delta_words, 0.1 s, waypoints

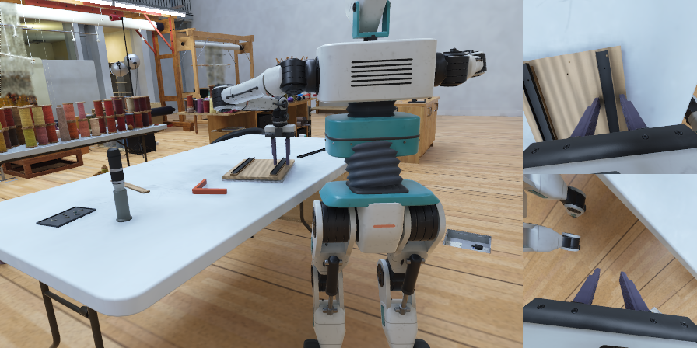R 504 302 1479, -1 100 0, -2 0 100, 46. L 73 372 1543, 1 100 0, 97 -1 -25, 46. Base. Camera 409, -1 26 96, 100 5 0

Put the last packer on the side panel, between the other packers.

R left 1 tipaway 0 L up 3 tipaway 0 B500500500
